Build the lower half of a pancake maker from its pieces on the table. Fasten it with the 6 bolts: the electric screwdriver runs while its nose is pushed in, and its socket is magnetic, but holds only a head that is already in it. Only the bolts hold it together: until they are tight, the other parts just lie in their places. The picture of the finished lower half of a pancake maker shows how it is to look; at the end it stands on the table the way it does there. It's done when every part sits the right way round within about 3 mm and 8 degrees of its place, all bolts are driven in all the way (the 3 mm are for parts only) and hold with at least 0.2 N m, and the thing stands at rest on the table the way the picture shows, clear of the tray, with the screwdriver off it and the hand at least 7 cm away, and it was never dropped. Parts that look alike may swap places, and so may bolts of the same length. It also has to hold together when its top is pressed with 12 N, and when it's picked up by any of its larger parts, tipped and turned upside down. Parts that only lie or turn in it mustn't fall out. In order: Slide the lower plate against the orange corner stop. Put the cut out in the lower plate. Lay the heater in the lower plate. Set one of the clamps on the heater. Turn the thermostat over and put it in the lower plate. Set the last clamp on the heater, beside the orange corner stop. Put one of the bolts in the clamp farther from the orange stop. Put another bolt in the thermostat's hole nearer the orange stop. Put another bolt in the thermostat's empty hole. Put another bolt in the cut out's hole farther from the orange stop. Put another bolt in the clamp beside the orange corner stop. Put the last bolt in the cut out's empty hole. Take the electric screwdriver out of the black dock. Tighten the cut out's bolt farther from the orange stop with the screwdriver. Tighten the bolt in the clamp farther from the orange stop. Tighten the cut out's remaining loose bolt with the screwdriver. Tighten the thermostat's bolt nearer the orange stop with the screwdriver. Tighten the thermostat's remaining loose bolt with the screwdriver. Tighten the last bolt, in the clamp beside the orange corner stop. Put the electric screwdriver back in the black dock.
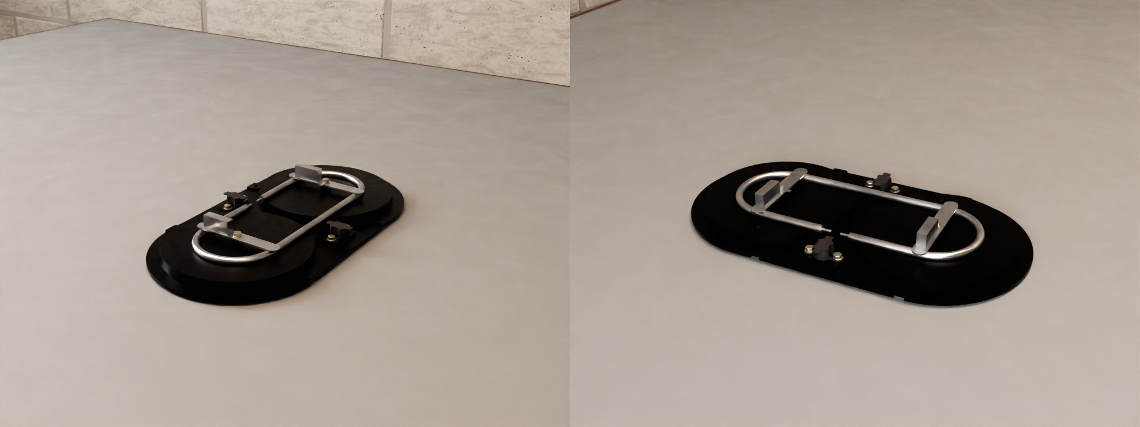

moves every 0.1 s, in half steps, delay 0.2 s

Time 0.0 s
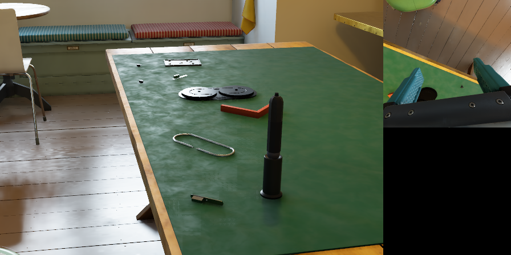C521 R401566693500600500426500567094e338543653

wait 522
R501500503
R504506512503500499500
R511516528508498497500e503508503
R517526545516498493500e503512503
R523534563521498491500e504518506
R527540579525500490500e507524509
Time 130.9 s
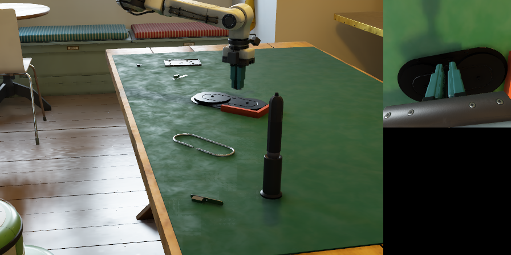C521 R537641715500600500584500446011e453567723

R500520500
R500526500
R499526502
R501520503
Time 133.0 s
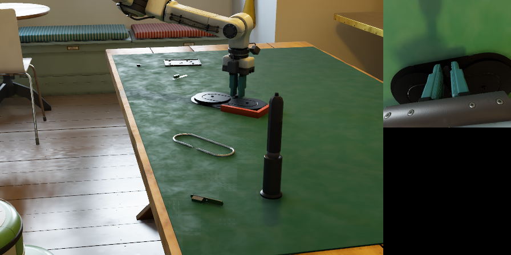C521 R537649715500600500584500446018e454570721

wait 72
R500494500
R500480500e497498503
R499460502
R500440500
R500434500
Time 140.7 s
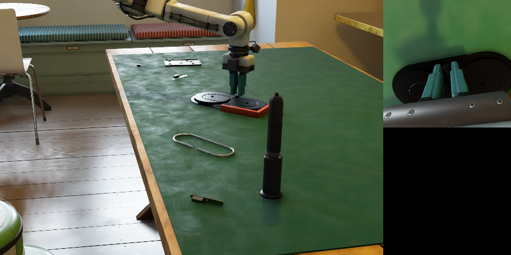C521 R537646715500600500584500446018e454570721

R499444497
R498462499
R499482497
R500494500
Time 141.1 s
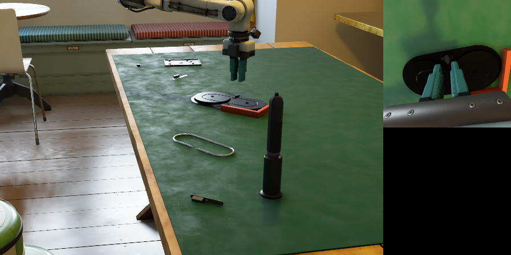C521 R537634715500600500584500446018e452565724

hold
hold
B499500500
B492497500
B480491500
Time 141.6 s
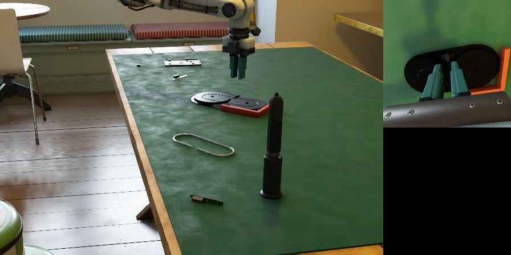C521 R537633715500600500584500446018e452563725

B467485500
B457481500
B451479500
B450479500
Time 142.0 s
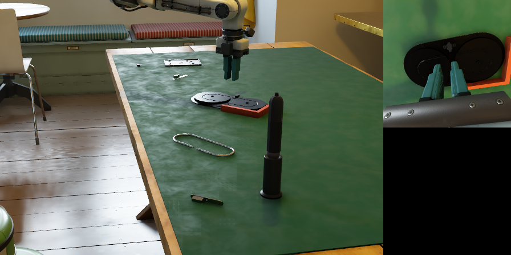C521 R530633710500600500584500446018e445563719

B454480500
B463484500
B475489500
B488495500
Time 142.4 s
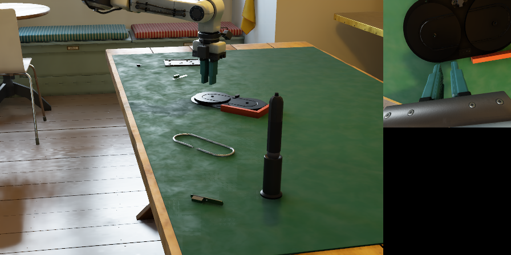C521 R511633697500600500584500446018e426563706

hold
R502500501
hold
hold
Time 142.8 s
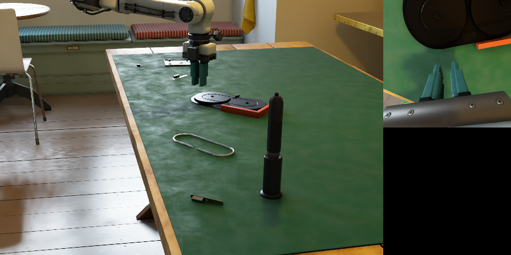C521 R505633693500600500584500446018e420563702

hold
hold
hold
hold
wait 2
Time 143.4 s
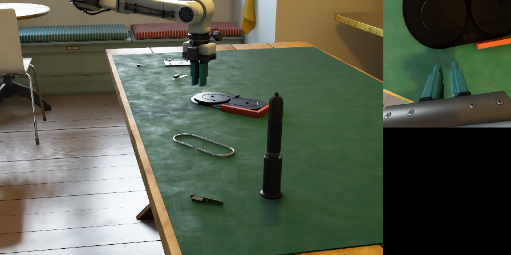C521 R505633693500600500584500446018e421563702

hold
R500498494500504500540
R500498483500510500540
R501498464500520500540
R505498444500534500540
R506498423500546500540
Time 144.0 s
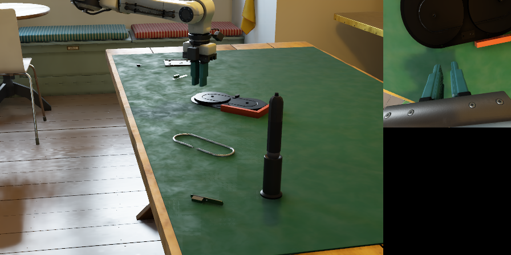C521 R505633691500600500582500443018e421563702

R505498403500554500540
R505498394500558500540
R506500395500560500540
R508500398500560500533
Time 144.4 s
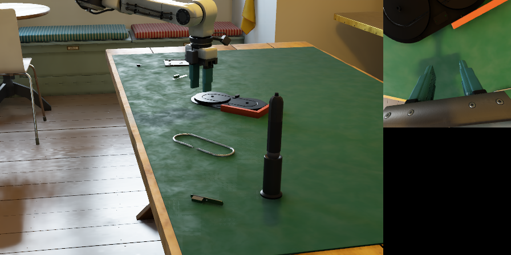C521 R507632676500600500562500421050e425562701

R510498397500560500500
R510498397500560500500
R510500397499560502500
R508502396497560501500
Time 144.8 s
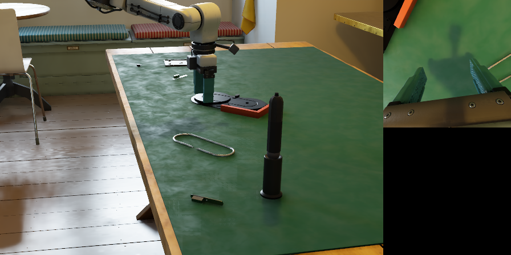C521 R509632655500600501523501403086e435561697

R508508396498560499500e555504457
R507516400500558500500
R506524402500556500500
R508534407500552500500
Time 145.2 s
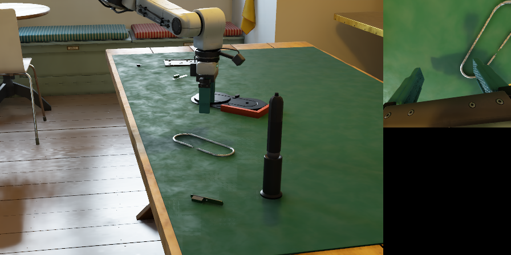C521 R511633633500600500479500402092e447560689

R509542416498548499500
R507546432500540500500
R504544450500530500500
R502538468500518500500
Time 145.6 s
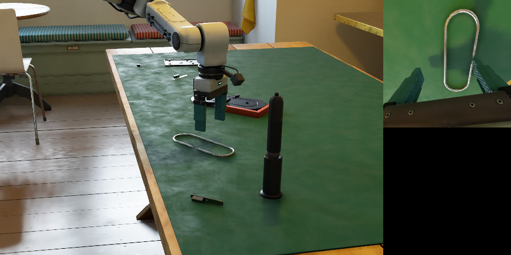C521 R513641612500600500441500419092e460563675

R499526485498508499500
R500514496
R500506500
hold
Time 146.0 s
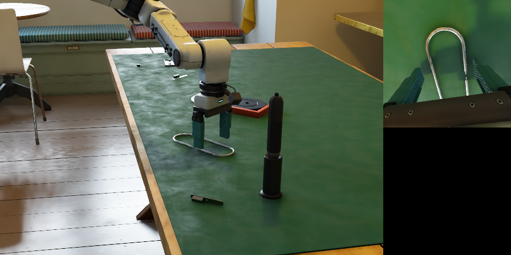C521 R513648607499600500432500427092e462566671

hold
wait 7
R498500499501502498500
R496504499501502498492
R496510499
